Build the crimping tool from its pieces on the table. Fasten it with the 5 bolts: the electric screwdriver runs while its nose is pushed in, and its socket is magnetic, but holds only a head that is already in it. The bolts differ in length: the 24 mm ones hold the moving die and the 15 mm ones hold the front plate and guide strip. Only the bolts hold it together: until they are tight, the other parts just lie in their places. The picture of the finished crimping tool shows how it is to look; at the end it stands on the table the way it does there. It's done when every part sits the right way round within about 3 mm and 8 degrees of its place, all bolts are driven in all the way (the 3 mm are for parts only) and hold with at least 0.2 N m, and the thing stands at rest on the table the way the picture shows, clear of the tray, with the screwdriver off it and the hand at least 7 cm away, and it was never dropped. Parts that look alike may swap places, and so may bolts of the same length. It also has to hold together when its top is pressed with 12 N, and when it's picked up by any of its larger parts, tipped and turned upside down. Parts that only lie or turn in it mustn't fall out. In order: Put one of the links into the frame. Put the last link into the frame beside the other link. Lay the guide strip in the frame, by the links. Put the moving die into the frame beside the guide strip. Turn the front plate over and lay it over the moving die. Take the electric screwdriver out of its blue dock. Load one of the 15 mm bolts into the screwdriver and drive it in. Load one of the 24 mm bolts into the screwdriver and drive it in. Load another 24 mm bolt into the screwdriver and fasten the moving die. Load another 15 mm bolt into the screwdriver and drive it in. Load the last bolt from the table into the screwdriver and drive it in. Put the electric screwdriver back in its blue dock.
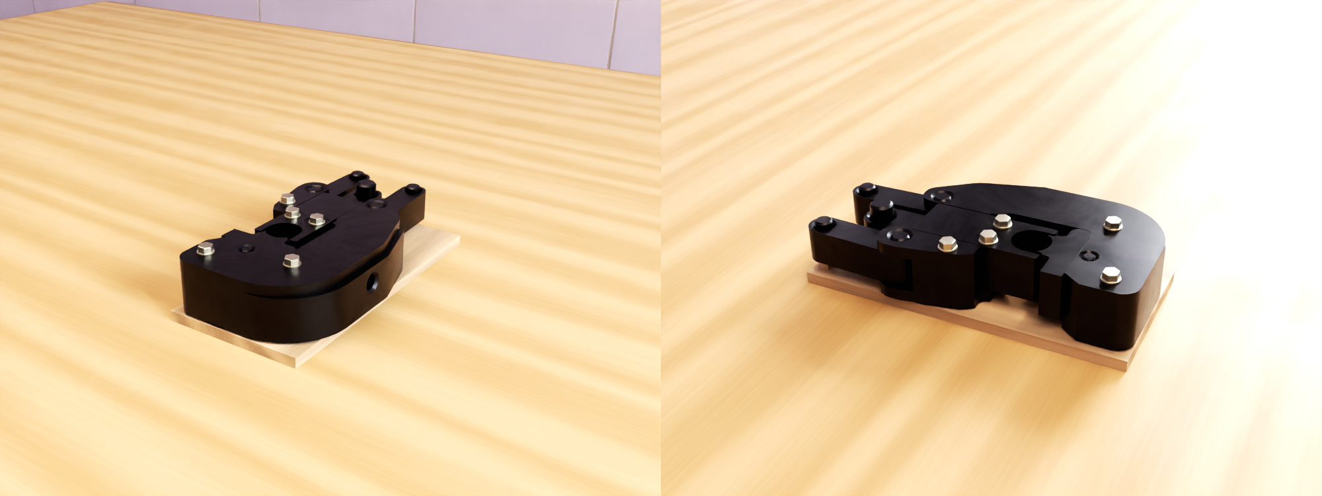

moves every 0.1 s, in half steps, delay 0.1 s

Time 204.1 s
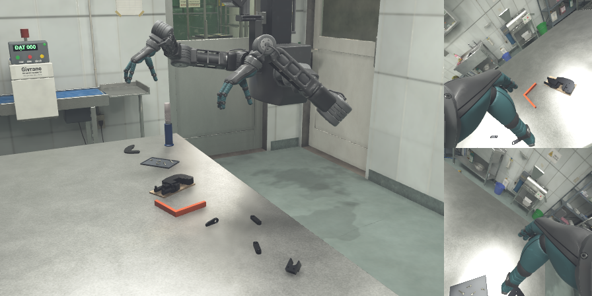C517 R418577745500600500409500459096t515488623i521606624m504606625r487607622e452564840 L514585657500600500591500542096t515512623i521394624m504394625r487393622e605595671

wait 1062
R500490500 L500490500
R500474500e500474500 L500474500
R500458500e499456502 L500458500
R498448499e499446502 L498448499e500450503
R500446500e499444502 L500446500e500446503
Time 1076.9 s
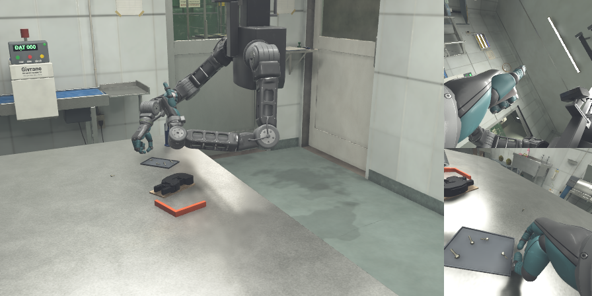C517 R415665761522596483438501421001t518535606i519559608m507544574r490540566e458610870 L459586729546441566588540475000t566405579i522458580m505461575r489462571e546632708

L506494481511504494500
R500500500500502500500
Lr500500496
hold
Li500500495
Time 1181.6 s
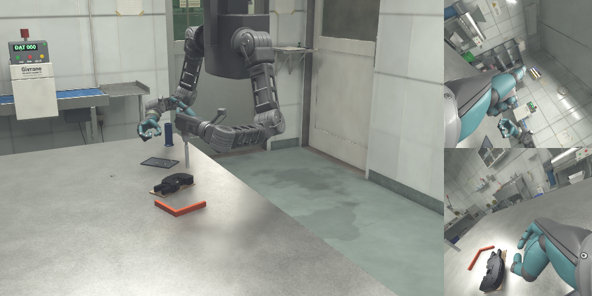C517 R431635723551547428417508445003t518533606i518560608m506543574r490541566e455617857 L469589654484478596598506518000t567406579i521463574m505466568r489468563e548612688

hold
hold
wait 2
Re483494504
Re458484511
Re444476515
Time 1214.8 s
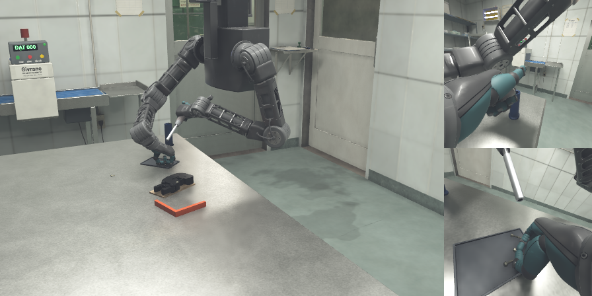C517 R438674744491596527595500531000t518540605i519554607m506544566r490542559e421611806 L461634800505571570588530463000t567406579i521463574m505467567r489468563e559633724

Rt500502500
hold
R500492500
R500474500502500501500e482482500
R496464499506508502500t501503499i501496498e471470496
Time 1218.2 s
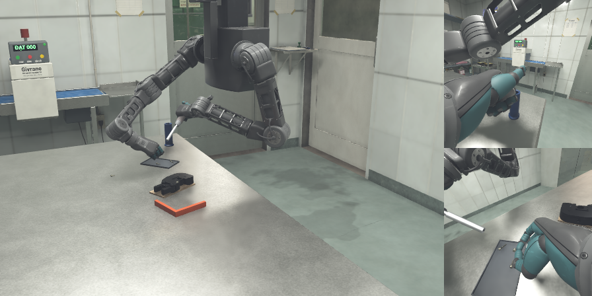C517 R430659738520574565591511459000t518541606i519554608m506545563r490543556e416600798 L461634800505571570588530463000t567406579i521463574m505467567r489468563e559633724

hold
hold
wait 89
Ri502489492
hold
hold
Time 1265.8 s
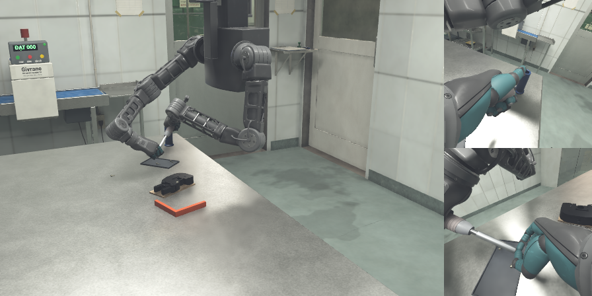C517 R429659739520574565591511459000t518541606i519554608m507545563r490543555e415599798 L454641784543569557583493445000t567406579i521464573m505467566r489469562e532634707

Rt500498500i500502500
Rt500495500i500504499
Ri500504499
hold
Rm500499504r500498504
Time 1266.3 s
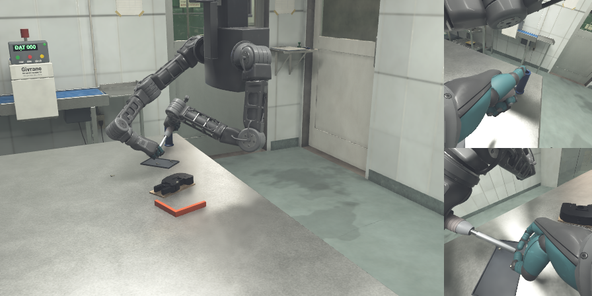C517 R429659739520574565591511459000t518536606i519558607m506545563r490543555e415599798 L454642784543569558583493445000t567406579i521464573m505467566r489469562e532634707

Ri500501501m500499507r500497506
Rt500498500i499502501m500498507r500498508 L498498499
Rm500500506
Rm500500504r500500504 L500496500
L502496501
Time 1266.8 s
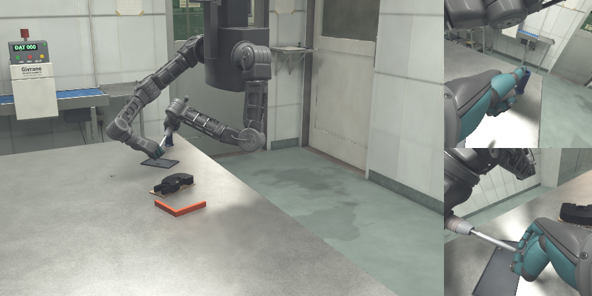C517 R429659739520574565591511459003t518534606i518560608m507543572r490540564e415599798 L454641783543569558584493446000t567406579i521464573m505467566r489469562e532634707

Rm500501502r500500502
hold
hold
hold
hold
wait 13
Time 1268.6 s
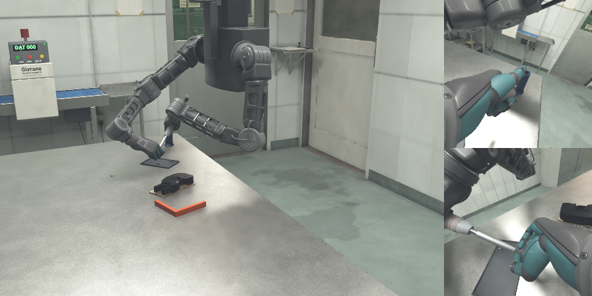C517 R429659739520574565591511459003t518534606i518560608m507544574r490540566e415599798 L454641784543569558584493445000t567406579i521464573m505467566r489469562e532634707

hold
hold
hold
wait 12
L503492508
L511482520
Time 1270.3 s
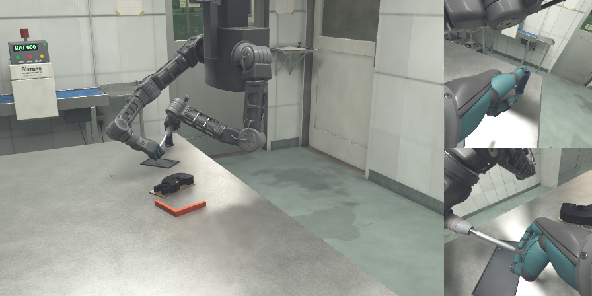C517 R429659739520574565591511459003t518534606i518560608m507544574r490540566e415599798 L454641784543569558584493445000t567406579i521464573m505467566r489469562e532634707

L520474526502500501500
L527470521506496500500
L535468496513492498500
L543466466523488498500
L549464444528486498500
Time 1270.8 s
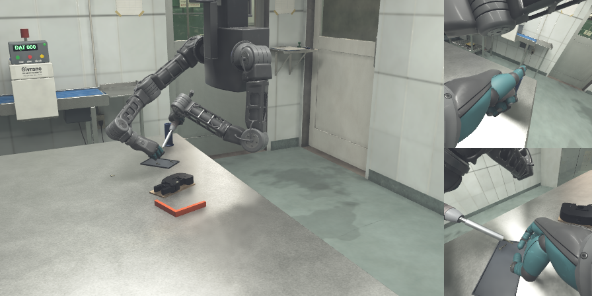C517 R429659739520574565591511459003t518534606i518560608m507544574r490540566e415599798 L460634788542565563585495448000t567406579i521464573m505467566r489469562e537634708

L551464438530484497500
L547464434531484495500m500498495
L541464429531484495500
L535462427530486497500e584464489
L529462424530486497500
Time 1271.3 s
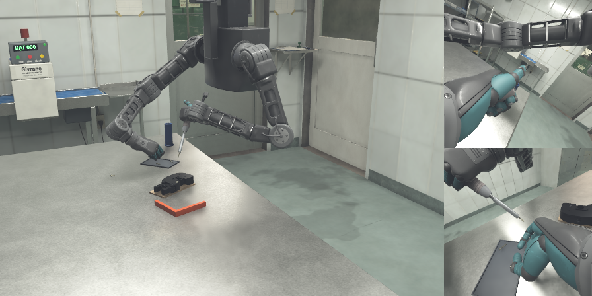C517 R429659739520574564591511459003t518534606i518560608m507544574r490540566e415599798 L473624771533543584592505461000t567406579i521464573m505467566r489469562e564627701

L523464425531484495500
L520466422531484495500
L516466418531486495500e544480517
L508468412532486496500
L501474411532484496500
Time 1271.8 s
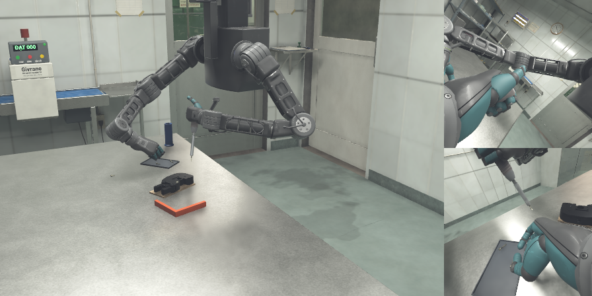C517 R430659739520574564591511459003t518534606i518560608m507544574r490540566e415599798 L479613750520515597597510478000t567406579i521464573m505467566r489469562e581619702

L497482410531484495500m501498495r500498496
L492486408530486497500
L488486407530486497500
L488488420525488495500i500499495m500498495
L492492442518492497500
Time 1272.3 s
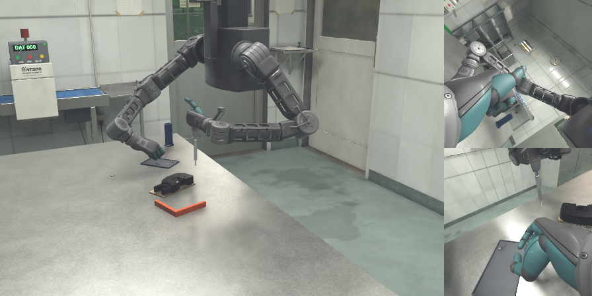C517 R429659739520574565591511459003t518534606i518560608m507544574r490540566e415599798 L477606726505486599599510496000t567406579i521464573m505468566r489469562e583619706

L496496468511496499500
Lm500498495r500498496
hold
L500500500
hold
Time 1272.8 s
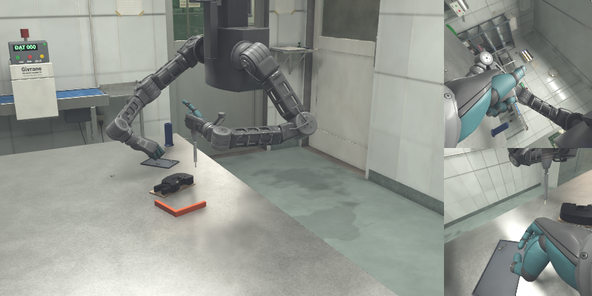C517 R429659739520574565591511459003t518534606i518560608m507544574r490540566e415599798 L476605717501477597600509501000t567406579i521464573m505468565r489469561e582620706

hold
hold
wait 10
Lm500498495
L498498496
L492496479503500500500
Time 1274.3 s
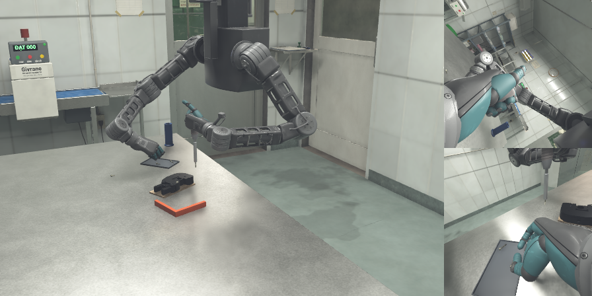C517 R429659739520574565591511459003t518534606i518560608m507544574r490540566e415599798 L476605717501477597600509501000t567406579i521464573m505468565r489469561e581620706

L485492460507502498500
L476488439511504496500
L471482424514506496500
L466480417515506498500
L463482415517504496500
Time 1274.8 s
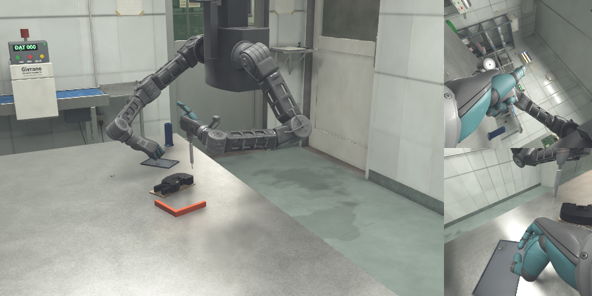C517 R429659739520574565591511459003t518534606i518560608m507544574r490540566e415599798 L471602705503468595600506499000t567406579i521464573m505468565r489469561e574622699

L466482412518504497500
L470482410517506499500
L468484409517506499500e431506466
L469490411516504500500m500498495
L472504425516504500500e435504480
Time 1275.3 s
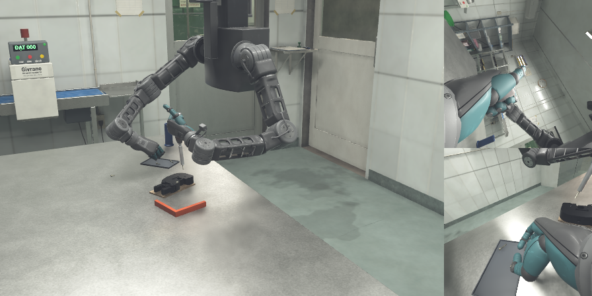C517 R430659739520574565591511459003t518534606i518560608m507544574r490540566e415599798 L462597680507453588600505495000t567406579i521464573m505468565r489469561e557624688

L479518442513504501500
L489530470r500498496
L497532492
L500520500
L500506500500500500500
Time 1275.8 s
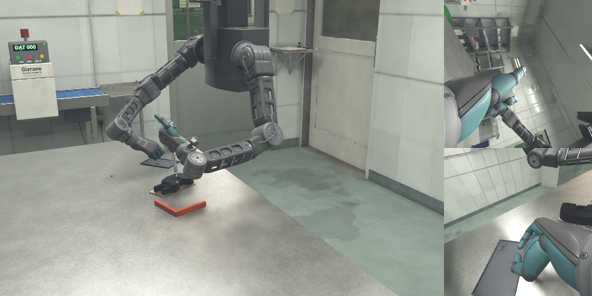C517 R429659739520574565591511459003t518534606i518560608m507544574r490540566e415599798 L457602667509445583600505493000t567406579i521464573m505468565r489469561e545625684

hold
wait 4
L500498500
hold
hold
hold
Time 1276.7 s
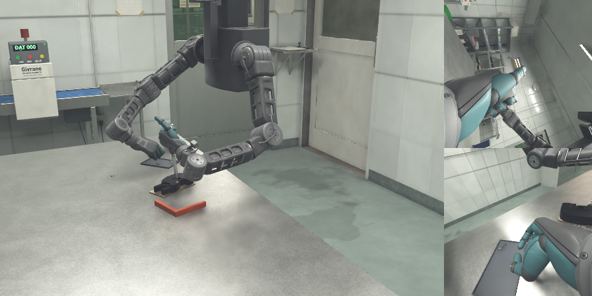C517 R429659739520574565591511459003t518534606i518560608m507544574r490540566e415599798 L457603667509445583600505493000t567406579i521464573m505468565r489469561e544625684

hold
hold
Lm500498495
hold
hold
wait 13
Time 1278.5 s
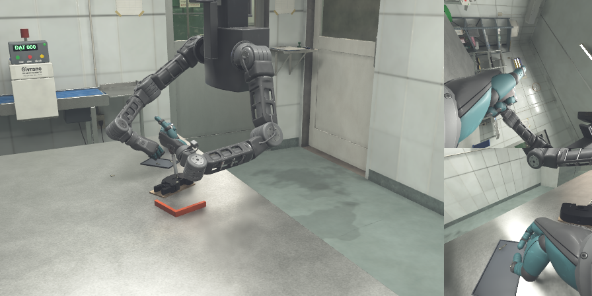C517 R429659739520574565591511459003t518534606i518560608m507544574r490540566e415599798 L457603667509445583600505493000t567406579i521464573m505468565r489469561e544625684

hold
hold
hold
hold
Li500499495
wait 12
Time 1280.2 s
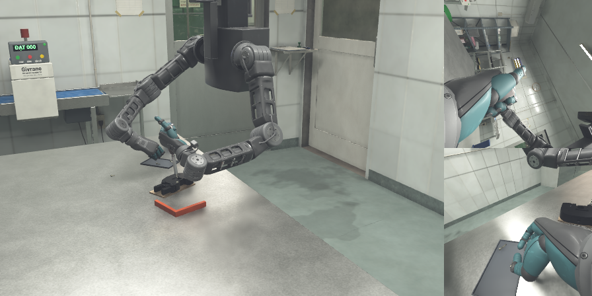C517 R429659739520574565591511459003t518534606i518560608m507544574r490540566e415599798 L457603667509445583600505493000t567406579i521465572m505468565r489469561e544625684

hold
hold
hold
hold
hold
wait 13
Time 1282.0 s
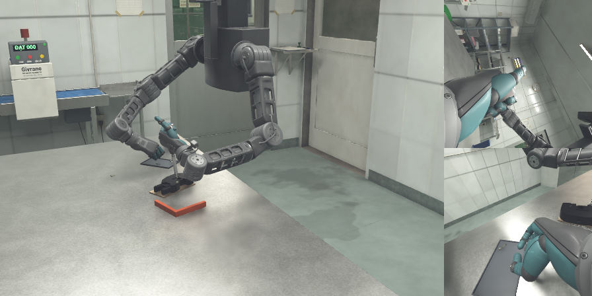C517 R429659739520574565591511459003t518534606i518560608m507544574r490540566e415599798 L457603667509445583600505493000t567406579i521465572m505468565r489469561e544625684

hold
hold
hold
hold
hold
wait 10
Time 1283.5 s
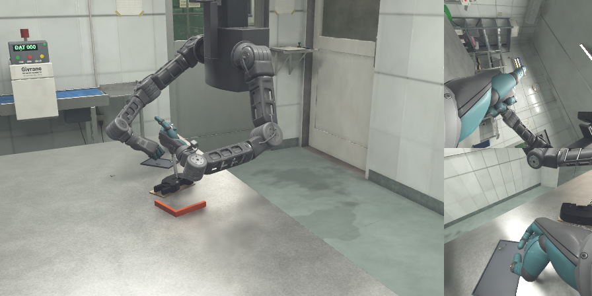C517 R429659739520574565591511459003t518534606i518560608m507544574r490540566e415599798 L457603667509445583600505493000t567406579i521465572m505468565r489469561e544625684

hold
hold
hold
hold
hold
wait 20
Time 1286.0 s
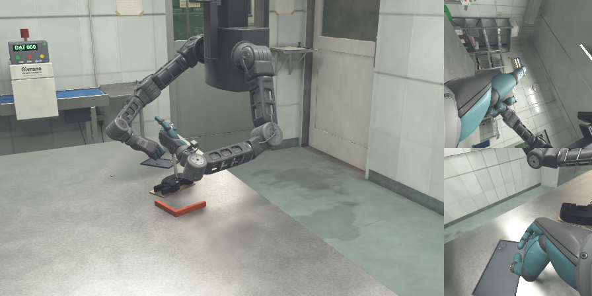C517 R429659739520574565591511459003t518534606i518560608m507544574r490540566e415599798 L457603667509445583600505493000t567406579i521465572m505468565r489469561e544625684

hold
hold
hold
hold
hold
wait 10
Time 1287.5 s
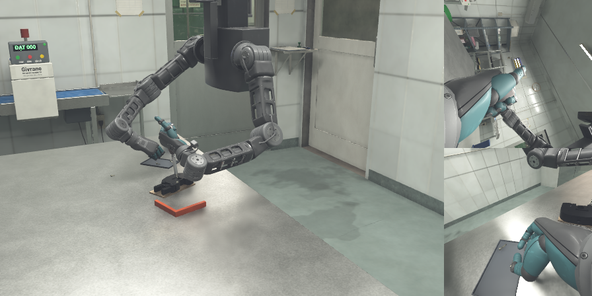C517 R429659739520574565591511459003t518534606i518560608m507544574r490540566e415599798 L457603667509445583600505493000t567406579i521465572m505468565r489469561e544625684

hold
hold
hold
hold
hold
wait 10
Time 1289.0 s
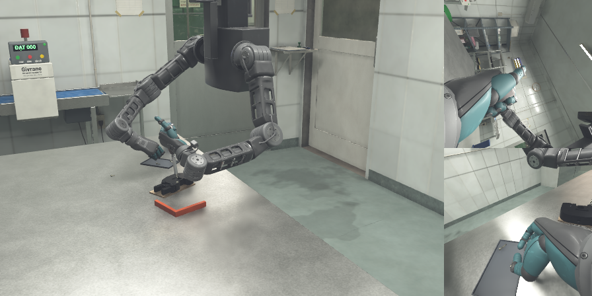C517 R429659739520574565591511459003t518534606i518560608m507544574r490540566e415599798 L457603667509445583600505493000t567406579i521465572m505468565r489469561e544625684

hold
hold
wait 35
L500506503
L499514504
L500514503
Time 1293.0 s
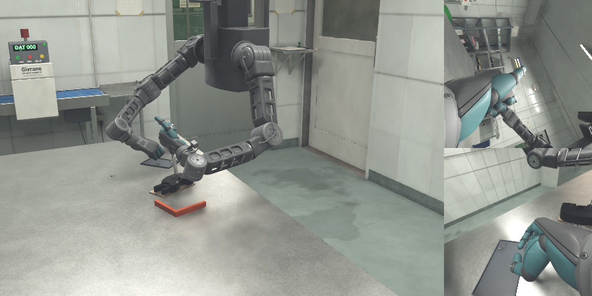C517 R429659739520574565591511459003t518534606i518560608m507544574r490540566e415599798 L457603667509445583600505493000t567406579i521465572m505468565r489469561e544625685

L502508501
L500504500
L499504502
L497502500
L498504499
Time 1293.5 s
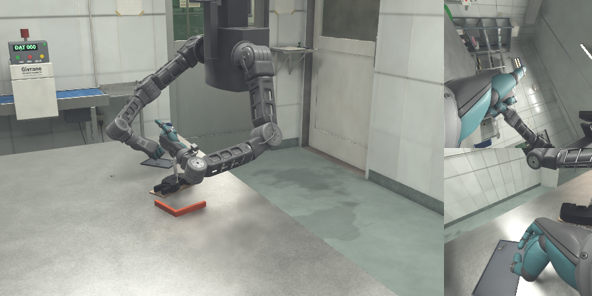C517 R429659739520574565591511459003t518534606i518560608m507544574r490540566e415599798 L457606667509445583600506493000t567406579i521465572m505468565r489469561e544625685

Lr500498496
hold
Lm501498495
L500500503497500500500
L502498513492500501500
L503498524487500502500
